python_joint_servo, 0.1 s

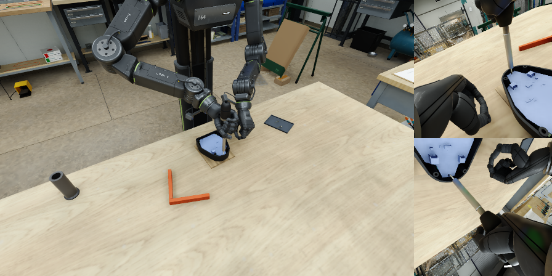R joints 38 55 -71 106 -19 -30 -20, 576 -211 175, 95 -27 -16, 19 90 -40, 0, tips 31 54 86, 16 29 61, 5 28 62, -8 24 60, -19 27 58. L joints 20 0 -51 79 -2 -54 59, 485 -107 40, -2 -34 -94, -100 5 0, 0, tips 15 -34 90, 16 -42 91, 6 -37 54, -8 -36 48, -18 -35 44. Torso joints 803. Base. Camera 947 -495 617, -63 34 -70, 49 87 -1
right.servo_j([0.661, 0.953, -1.242, 1.848, -0.326, -0.524, -0.350])
right.gripper.move(0.000)
right.move_thumb(0.031, 0.054, 0.086)
right.move_index(0.016, 0.029, 0.061)
right.move_middle(0.005, 0.028, 0.062)
right.move_ring(-0.008, 0.024, 0.060)
right.move_little(-0.019, 0.027, 0.058)
left.servo_j([0.355, 0.002, -0.886, 1.378, -0.040, -0.944, 1.035])
left.gripper.move(0.000)
left.move_thumb(0.015, -0.034, 0.090)
left.move_index(0.016, -0.042, 0.091)
left.move_middle(0.006, -0.037, 0.054)
left.move_ring(-0.008, -0.036, 0.048)
left.move_little(-0.018, -0.035, 0.044)
torso.move(0.803)
base.move(0.000, 0.000, 0.000)

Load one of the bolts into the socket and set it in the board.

right.servo_j([0.659, 0.948, -1.245, 1.839, -0.323, -0.522, -0.352])
right.move_thumb(0.028, 0.063, 0.080)
right.move_index(0.017, 0.037, 0.045)
right.move_middle(0.005, 0.037, 0.041)
right.move_ring(-0.009, 0.035, 0.038)
right.move_little(-0.019, 0.032, 0.038)
left.move_thumb(0.015, -0.038, 0.088)
left.move_index(0.016, -0.040, 0.089)
left.move_ring(-0.008, -0.035, 0.049)
